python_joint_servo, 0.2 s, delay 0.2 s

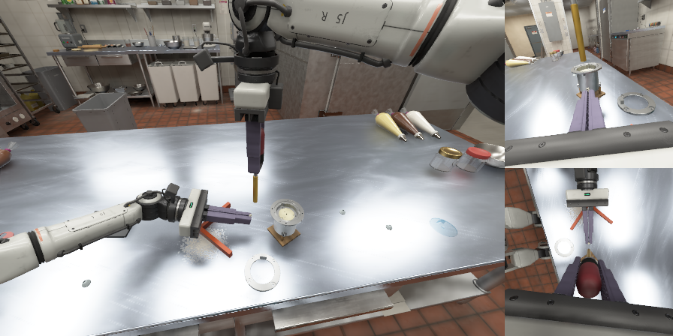R joints 115 6 -97 65 -66 97 -20, 497 -7 260, 0 0 -100, 98 -18 0, 36. L joints 58 41 -82 77 -21 51 -103, 497 16 65, 0 -98 -20, -100 0 0, 2. Torso joints 279. Base. Head 0 37. Camera 157 0 502, 79 0 -61, 0 -100 0
right.servo_j([2.010, 0.101, -1.685, 1.139, -1.147, 1.698, -0.355])
right.gripper.move(0.036)
left.servo_j([1.019, 0.710, -1.432, 1.342, -0.370, 0.891, -1.804])
left.gripper.move(0.002)
torso.move(0.279)
base.move(0.000, 0.000, 0.000)
head.move(0.000, 0.652)

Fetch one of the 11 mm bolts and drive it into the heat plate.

right.servo_j([2.012, 0.101, -1.684, 1.139, -1.146, 1.700, -0.354])
right.gripper.move(0.026)
left.servo_j([1.016, 0.690, -1.435, 1.343, -0.379, 0.868, -1.796])
left.gripper.move(0.000)
